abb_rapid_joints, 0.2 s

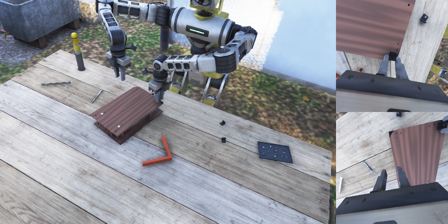R joints 107 61 -107 114 -84 85 62, 400 -260 182, 1 0 -100, 17 98 0, 29. L joints 97 1 -110 96 -84 70 -11, 357 -61 97, 0 0 -100, -98 22 0, 19. Torso joints 378. Base. Camera 1190 372 921, -65 -30 -70, -46 88 6
T_ROB_R: MoveAbsJ [106.9,61.0,-106.6,114.2,-83.6,85.1,61.7], vmax, fine, tool0;
T_ROB_R: g_MoveTo 29.4;
T_ROB_L: MoveAbsJ [97.4,1.3,-109.9,95.6,-84.1,69.9,-10.6], vmax, fine, tool0;
T_ROB_L: g_MoveTo 19.1;
Set_torso [377.7];
Set_base [0.0,0.0,0.0];

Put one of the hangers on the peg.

T_ROB_L: MoveAbsJ [97.2,1.3,-110.0,95.5,-84.2,69.7,-10.5], vmax, fine, tool0;
T_ROB_L: g_MoveTo 12.2;
Set_base [-0.2,0.0,0.0];
